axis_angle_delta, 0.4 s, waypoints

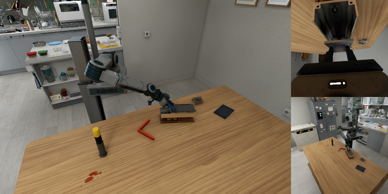R 502 -330 122, 75 -4 -66, 5 100 0, 40. Base. Camera 246 -1139 811, 6 81 -59, 100 -9 -2

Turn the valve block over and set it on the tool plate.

position: 0.0 0.1 -0.1; rotation: 0.70 0.70 0.10 0.2; gripper: 3.0
